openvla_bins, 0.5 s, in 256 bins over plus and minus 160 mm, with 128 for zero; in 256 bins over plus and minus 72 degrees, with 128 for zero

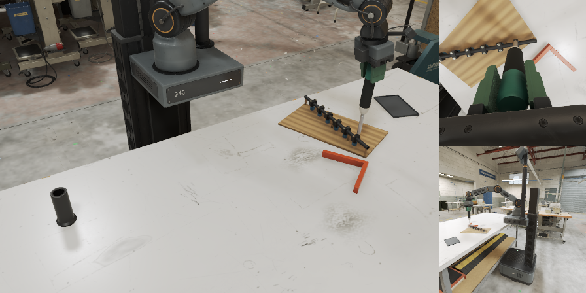R 422 -200 1153, 19 77 61, 37 52 -77, 30. Base. Camera 732, -1 -82 -57

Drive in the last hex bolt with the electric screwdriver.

128 129 128 128 128 128 0 128 128 128
